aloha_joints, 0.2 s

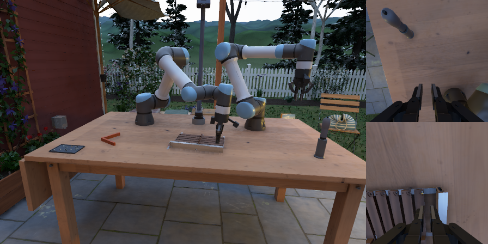R joints 42 38 82 116 95 142, 495 126 65, 1 -9 -100, 99 -16 2, 11. L joints -54 -28 119 91 90 -61, 338 573 290, -1 0 -100, -13 -99 0, 18. Camera 1563 52 470, -95 -11 -28, -12 99 1
[-0.939, -0.495, 2.081, 1.586, 1.572, -1.070, 0.21, 0.733, 0.656, 1.426, 2.030, 1.650, 2.472, 0.13]

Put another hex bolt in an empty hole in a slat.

[-0.938, -0.496, 2.081, 1.587, 1.572, -1.069, 0.21, 0.686, 0.569, 1.560, 2.112, 1.686, 2.505, 0.18]
